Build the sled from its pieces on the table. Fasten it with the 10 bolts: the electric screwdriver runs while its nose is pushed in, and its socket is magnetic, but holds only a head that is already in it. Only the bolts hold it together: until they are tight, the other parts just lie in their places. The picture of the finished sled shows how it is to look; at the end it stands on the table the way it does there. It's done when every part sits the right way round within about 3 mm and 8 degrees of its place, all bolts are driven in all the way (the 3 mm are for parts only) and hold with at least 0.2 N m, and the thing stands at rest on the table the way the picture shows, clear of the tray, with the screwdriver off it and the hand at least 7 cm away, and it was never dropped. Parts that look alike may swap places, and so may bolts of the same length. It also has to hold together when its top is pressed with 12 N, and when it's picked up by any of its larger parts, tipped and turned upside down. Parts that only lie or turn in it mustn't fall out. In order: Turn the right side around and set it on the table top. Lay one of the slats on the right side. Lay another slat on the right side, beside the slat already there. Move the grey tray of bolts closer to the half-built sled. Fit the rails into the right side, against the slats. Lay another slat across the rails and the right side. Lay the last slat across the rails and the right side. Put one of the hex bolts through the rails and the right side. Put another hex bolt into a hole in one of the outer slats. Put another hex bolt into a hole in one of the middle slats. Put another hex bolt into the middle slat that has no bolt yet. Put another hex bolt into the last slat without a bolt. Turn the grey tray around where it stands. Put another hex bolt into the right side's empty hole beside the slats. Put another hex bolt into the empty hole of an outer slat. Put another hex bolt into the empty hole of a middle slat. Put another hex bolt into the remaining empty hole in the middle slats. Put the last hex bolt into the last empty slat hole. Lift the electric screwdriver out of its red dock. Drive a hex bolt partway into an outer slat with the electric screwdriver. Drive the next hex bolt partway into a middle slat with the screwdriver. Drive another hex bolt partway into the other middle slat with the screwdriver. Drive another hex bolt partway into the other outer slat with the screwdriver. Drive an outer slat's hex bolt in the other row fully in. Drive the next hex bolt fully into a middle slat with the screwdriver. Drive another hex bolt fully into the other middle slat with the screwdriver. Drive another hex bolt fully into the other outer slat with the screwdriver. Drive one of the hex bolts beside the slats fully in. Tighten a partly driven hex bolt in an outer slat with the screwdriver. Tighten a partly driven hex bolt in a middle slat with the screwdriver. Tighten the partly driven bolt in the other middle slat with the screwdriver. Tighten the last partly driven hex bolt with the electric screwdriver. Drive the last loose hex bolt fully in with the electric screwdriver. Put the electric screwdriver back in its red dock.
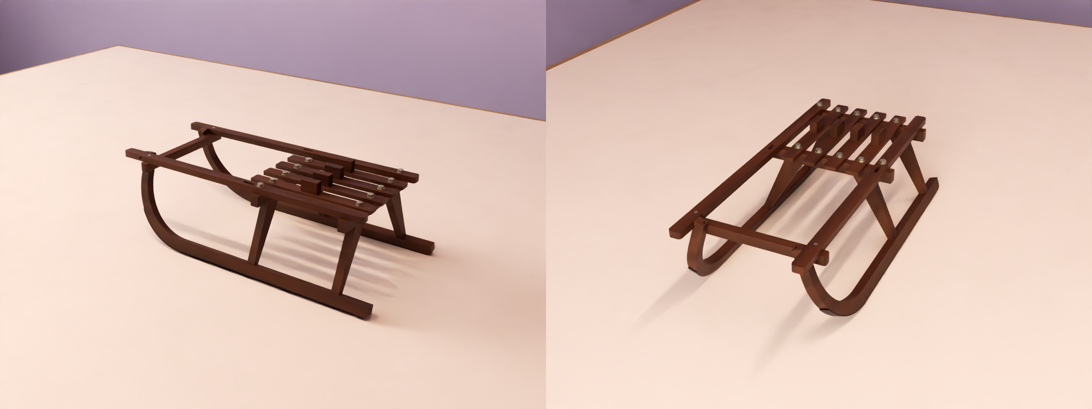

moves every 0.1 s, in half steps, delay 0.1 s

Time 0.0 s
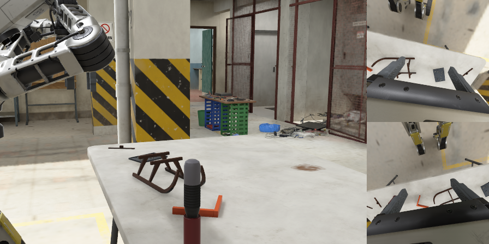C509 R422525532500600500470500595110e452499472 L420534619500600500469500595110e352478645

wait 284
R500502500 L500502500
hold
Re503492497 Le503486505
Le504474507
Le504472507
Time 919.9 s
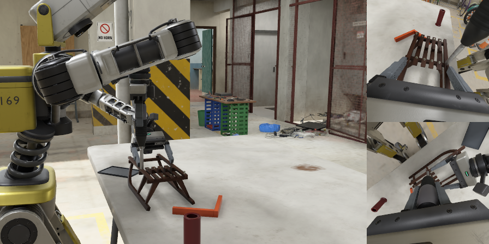C509 R471557555501600500504500600037e502493490 L482591565529552420406500466103e408537644

hold
hold
R500508500
hold
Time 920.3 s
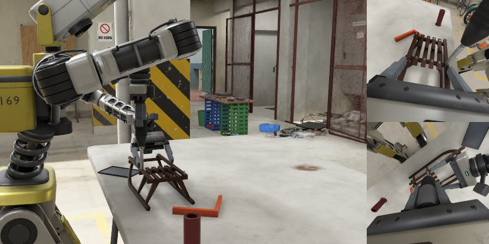C509 R471557555501600500504500600037e502493490 L482591565529552420406500466103e408537644

R500510500
hold
hold
hold
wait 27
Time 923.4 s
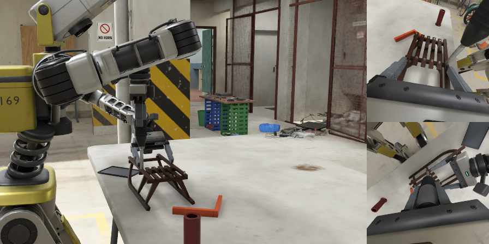C509 R471557555501600500504500600037e502494490 L482591565529552420406500466103e408537644

hold
hold
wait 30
R500506498
R500494498
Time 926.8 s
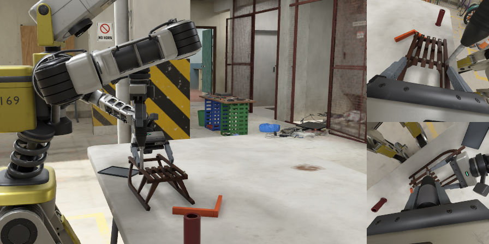C509 R471557555501600500504500600037e502494490 L482591565529552420406500466103e408537644

R500482498
R500480500
R502472499
R506466493
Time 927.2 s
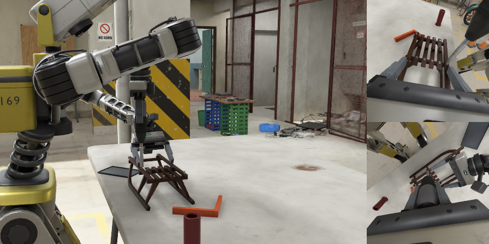C509 R471553555500600500504500600037e502492490 L482591565529552420406500466103e408537644

R514468479
R528482455e511490447
R540494438
R545500433
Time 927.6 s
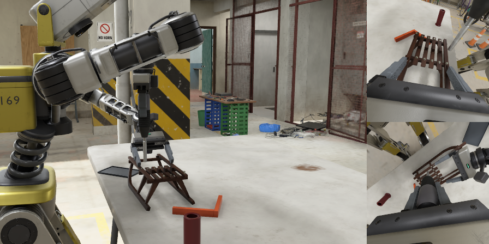C509 R475548548501600500504500600037e503490483 L482591565529552420406500466103e408537644

R540506438
R530516452
R520522468
R510524484
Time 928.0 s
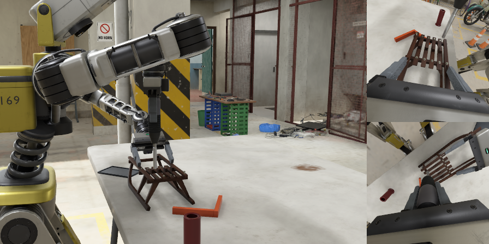C509 R483551535500600500504500600037e506493468 L482591565529552420406500466103e408537644

R503518495
R500508500
hold
R500498502
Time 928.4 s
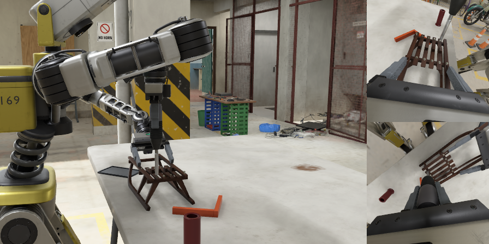C509 R484554534501600500504500600037e507495466 L482591565529552420406500466103e408537644

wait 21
R500500500
R500502500
R502502500
R502502500
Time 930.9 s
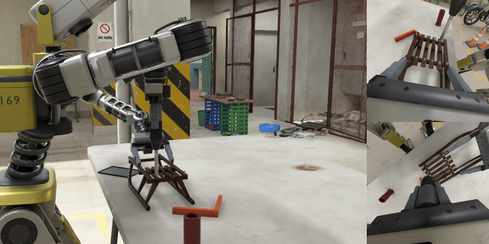C509 R484555534500600500504500600037e507495466 L482591565529552420406500466103e408537644

R502504500
R500506500
R500506500e498496500
R500510500500500500500
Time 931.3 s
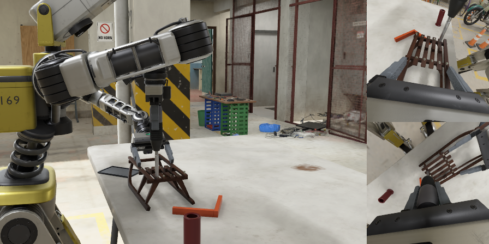C509 R484556534501600500504500600037e507496466 L482591565529552420406500466103e408537644

R500508500
R500510500
R500510502
R500510502
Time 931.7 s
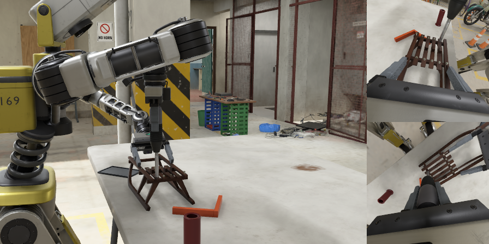C509 R484557534501600500504500600037e507495466 L482591565529552420406500466103e408537644

hold
R502508500
hold
R500508500
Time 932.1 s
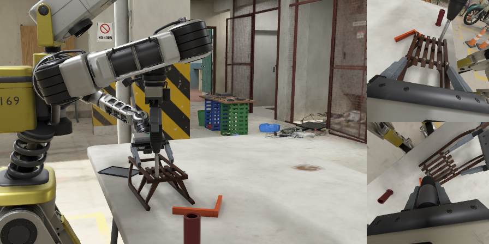C509 R484557534501600500504500600037e507495466 L482591565529552420406500466103e408537644

R500508500
hold
hold
hold
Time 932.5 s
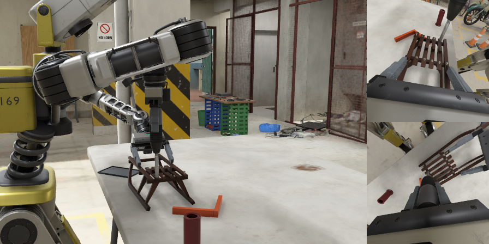C509 R484557534501600500504500600037e507495466 L482591565529552420406500466103e408537644

R500508500
hold
hold
hold
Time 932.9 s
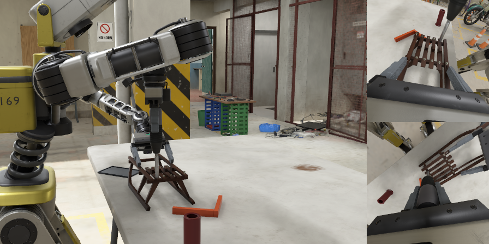C509 R484557534501600500504500600037e507496466 L482591565529552420406500466103e408537644

hold
hold
hold
hold
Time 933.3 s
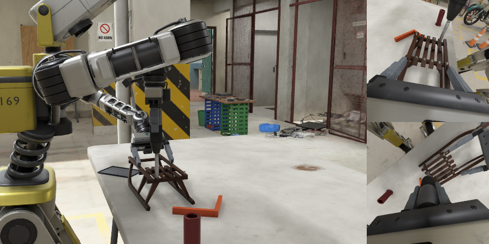C509 R484557534501600500504500600037e507496466 L482591565529552420406500466103e408537644

hold
hold
hold
hold
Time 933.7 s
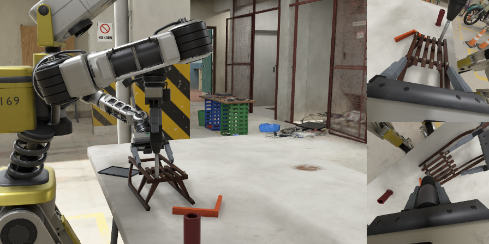C509 R484557534501600500504500600037e507496466 L482591565529552420406500466103e408537644

hold
hold
hold
hold
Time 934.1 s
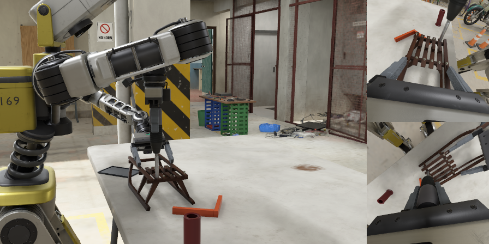C509 R484557534501600500504500600037e507496466 L482591565529552420406500466103e408537644

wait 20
R500500500
R500488500
R500480500
R500474500
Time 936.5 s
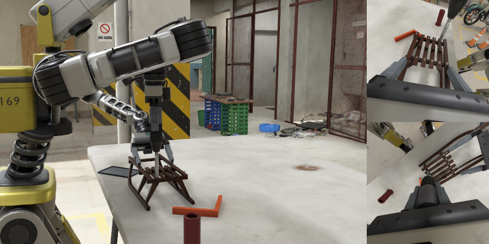C509 R484556534501600500504500600037e507495466 L482591565529552420406500466103e408537644

R509476504
R524488510
R530498512
R523508508
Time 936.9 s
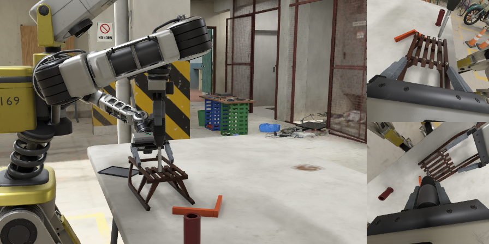C509 R488553536500600500504500600037e507494466 L482591565529552420406500466103e408537644

R514510503
hold
hold
hold
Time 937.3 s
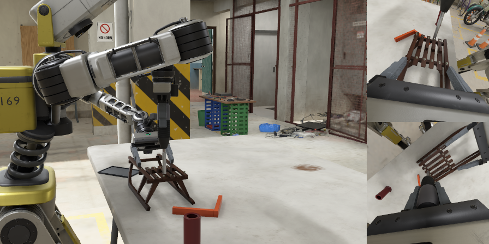C509 R489554536501600500504500600037e507495466 L482591565529552420406500466103e408537644

hold
hold
hold
hold
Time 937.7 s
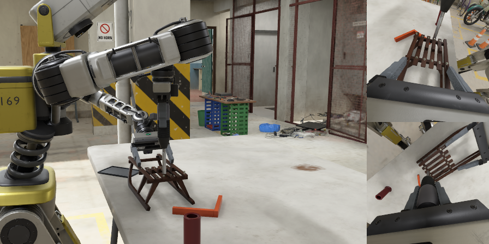C509 R489554536501600500504500600037e507495466 L482591565529552420406500466103e408537644

hold
hold
hold
hold
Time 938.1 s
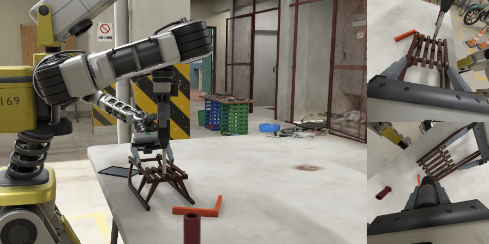C509 R489554536501600500504500600037e507495466 L482591565529552420406500466103e408537644

hold
hold
hold
hold
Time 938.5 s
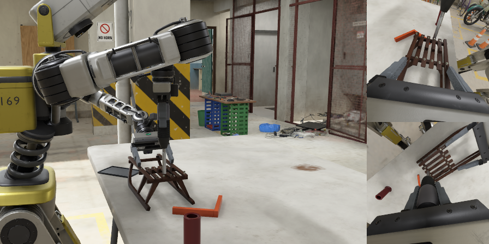C509 R489554536501600500504500600037e507495466 L482591565529552420406500466103e408537644

hold
hold
hold
hold
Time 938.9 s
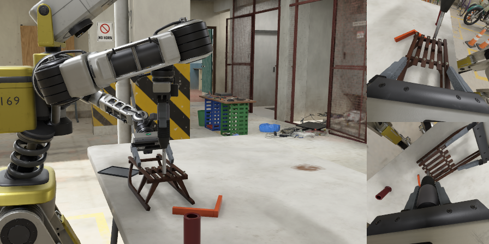C509 R489554536501600500504500600037e507495466 L482591565529552420406500466103e408537644

hold
hold
hold
hold
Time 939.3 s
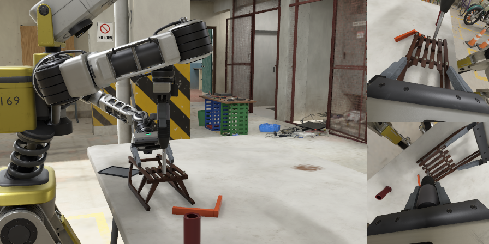C509 R489554536501600500504500600037e507495466 L482591565529552420406500466103e408537644

hold
hold
R500500500500500502500
R502502500
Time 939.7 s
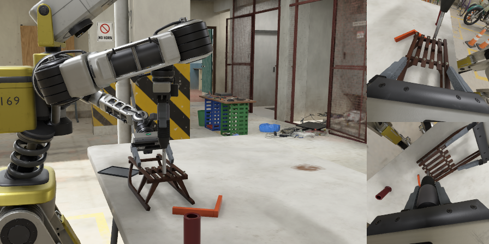C509 R489554536501600500504500600037e507495466 L482591565529552420406500466103e408537644

R502504500
R500504500
R500504500
R500506500
